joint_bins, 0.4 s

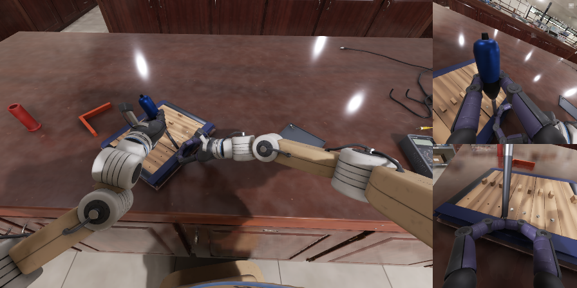R joints 53 14 -76 66 -17 3 139, 518 59 30, 39 83 -41, 90 -43 0, 0, tips 0 -6 130, 0 5 130. L joints 34 18 -62 112 40 -55 129, 540 82 183, 93 -25 -26, -13 -91 40, 16, tips 0 -9 150, 0 -42 157. Torso joints 443. Base. Head -8 50. Camera 103 -11 548, 63 -9 -77, -14 -99 0

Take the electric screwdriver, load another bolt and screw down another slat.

128 128 128 128 128 128 128 0 128 128 128 128 128 128 128 128 128 128 128 128 128 3 128 128 129 128 128 128 128 128 128 128 128 128
